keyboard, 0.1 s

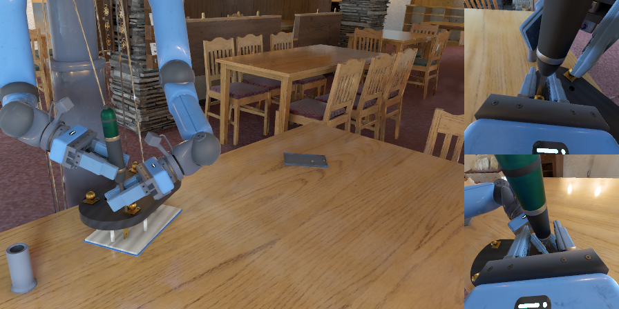R -227 362 797, 92 37 -15, -17 3 -99, 48. L -236 438 786, -83 40 -39, -41 4 91, 24. Base. Camera 573, 1 38 92, 100 -3 0

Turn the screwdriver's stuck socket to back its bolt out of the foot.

R> e2
